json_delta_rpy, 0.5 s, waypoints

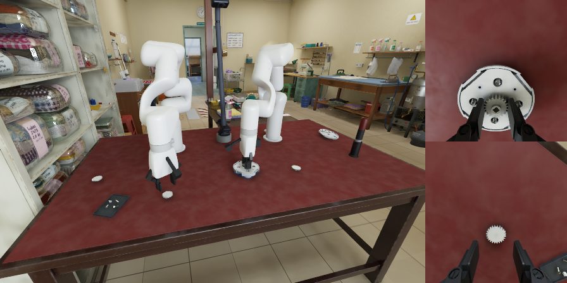R 513 -377 75, 0 0 -100, 50 -87 0, 54. L 407 2 56, -1 0 -100, -100 9 1, 38. Camera 1170 -324 527, -89 19 -41, 21 98 -2

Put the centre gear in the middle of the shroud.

{"right": {"position": {"x": 0.0, "y": 0.1, "z": 0.0}}, "left": {"position": {"x": 0.5, "y": -0.5, "z": -4.1}, "grip": 0.32}}
